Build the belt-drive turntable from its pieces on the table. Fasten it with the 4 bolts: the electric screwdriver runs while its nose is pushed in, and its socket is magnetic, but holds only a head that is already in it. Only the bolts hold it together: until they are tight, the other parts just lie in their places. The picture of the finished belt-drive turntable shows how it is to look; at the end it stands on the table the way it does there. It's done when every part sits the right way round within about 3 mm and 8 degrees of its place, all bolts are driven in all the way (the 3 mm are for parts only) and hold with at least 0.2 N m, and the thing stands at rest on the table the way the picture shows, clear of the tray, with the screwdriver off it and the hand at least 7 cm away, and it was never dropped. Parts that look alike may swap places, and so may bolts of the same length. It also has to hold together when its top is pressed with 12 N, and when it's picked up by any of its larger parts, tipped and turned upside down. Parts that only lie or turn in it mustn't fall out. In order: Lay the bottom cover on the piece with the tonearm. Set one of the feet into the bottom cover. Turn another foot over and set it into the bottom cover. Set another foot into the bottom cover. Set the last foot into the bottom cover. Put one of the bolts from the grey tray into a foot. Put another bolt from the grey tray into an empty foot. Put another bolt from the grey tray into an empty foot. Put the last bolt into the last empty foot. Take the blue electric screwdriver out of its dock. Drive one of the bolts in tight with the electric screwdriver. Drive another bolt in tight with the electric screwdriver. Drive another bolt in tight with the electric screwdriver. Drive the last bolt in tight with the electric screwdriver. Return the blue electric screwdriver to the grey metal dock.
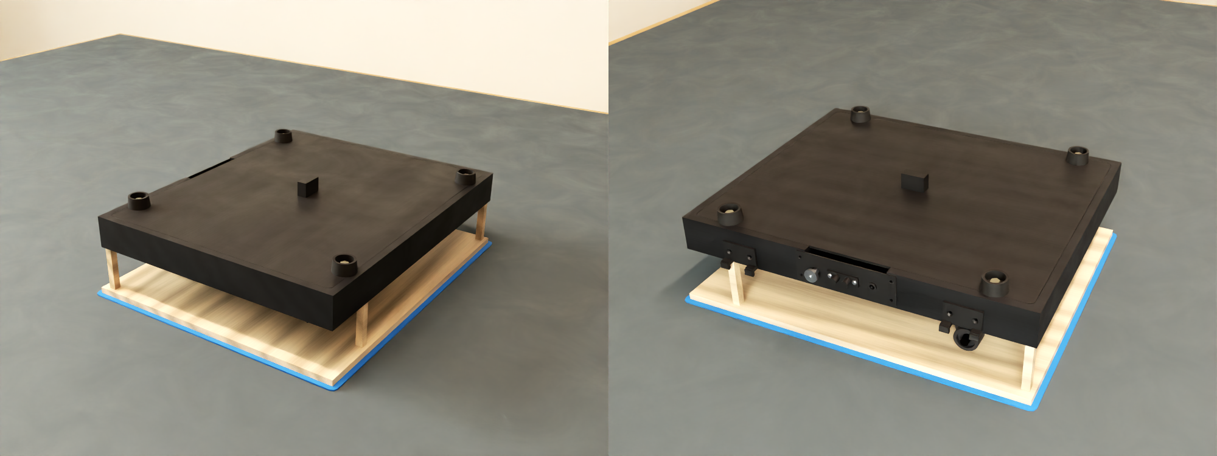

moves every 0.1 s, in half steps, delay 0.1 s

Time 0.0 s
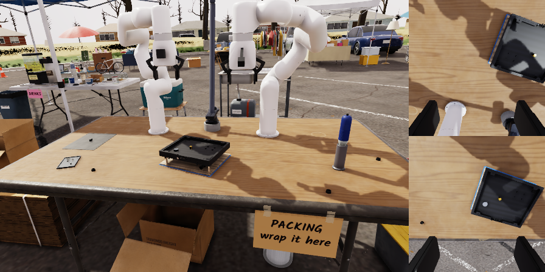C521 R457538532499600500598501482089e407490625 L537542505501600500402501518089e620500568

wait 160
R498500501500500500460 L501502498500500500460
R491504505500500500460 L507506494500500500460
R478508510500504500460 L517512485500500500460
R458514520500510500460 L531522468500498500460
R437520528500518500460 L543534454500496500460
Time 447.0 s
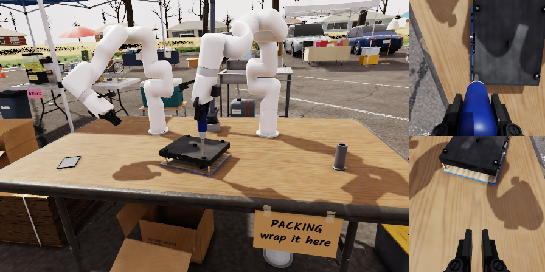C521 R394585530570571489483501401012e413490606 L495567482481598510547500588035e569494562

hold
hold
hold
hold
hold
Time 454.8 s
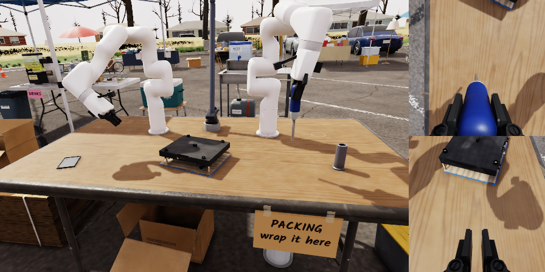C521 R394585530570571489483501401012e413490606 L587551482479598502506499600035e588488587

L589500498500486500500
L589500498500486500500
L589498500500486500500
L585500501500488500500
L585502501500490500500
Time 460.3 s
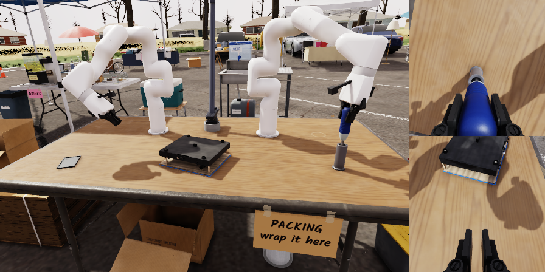C521 R394585530570571489483501401012e413490606 L633578482479598498488499599035e592490571

L502526499
L502520501
L500514500
L500506500
L501504502
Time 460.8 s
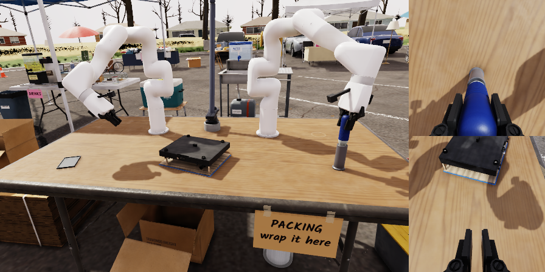C521 R394585530570571489483501401012e413490606 L634583482479598498488500599035e592491570

hold
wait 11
L500504500502500499522
hold
hold
hold
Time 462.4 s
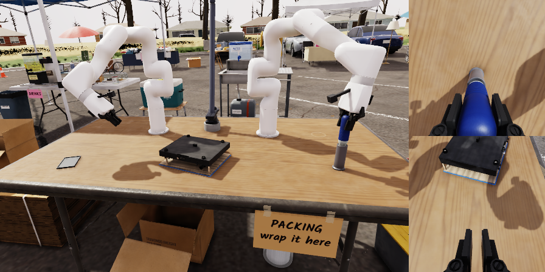C521 R394585530570571489483501401012e413490606 L634583482479598498488499599046e592491569

L499498498
hold
L500494500
L500484500
L499464498
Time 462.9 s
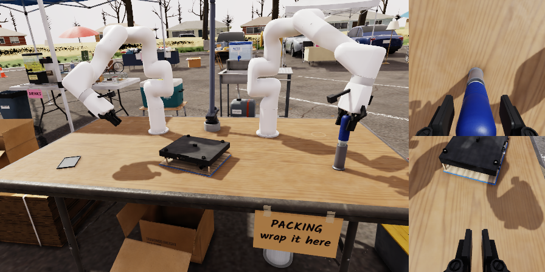C521 R394585530570571489483501401012e413490606 L634582482479598498488499599058e592491570

L499444498
L500428500
L501426502
L500436500
L498458501
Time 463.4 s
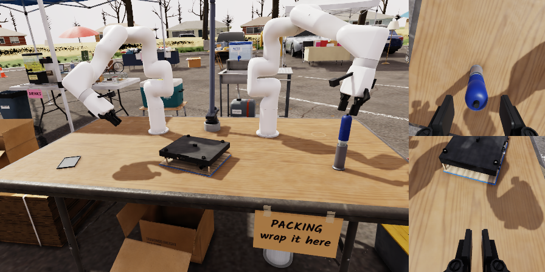C521 R394585530570571489483501401012e413490606 L634565482479598498488500599058e592490574

L496478501
hold
hold
hold
hold
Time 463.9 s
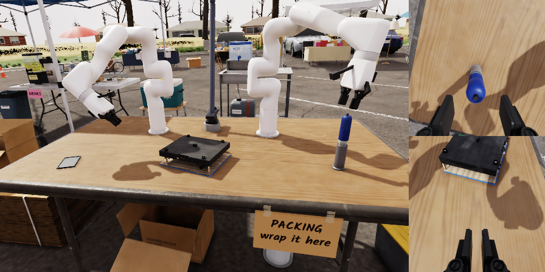C521 R394585530570571489483501401012e413490606 L633562482479598498488499599058e592490574

hold
hold
hold
hold
hold
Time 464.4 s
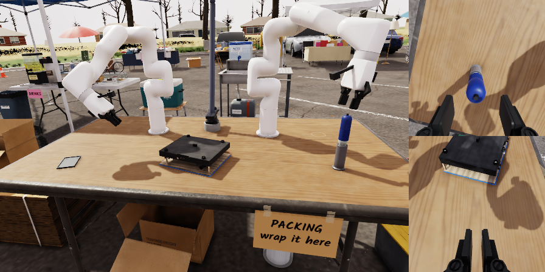C521 R394585530570571489483501401012e413490606 L633562482479598498488499599058e592490574

hold
hold
hold
hold
hold
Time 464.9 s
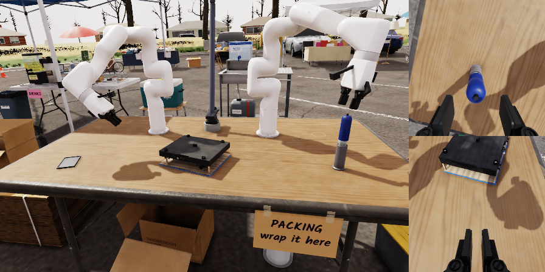C521 R394585530570571489483501401012e413490606 L633562482479598498488499599058e592490574

done
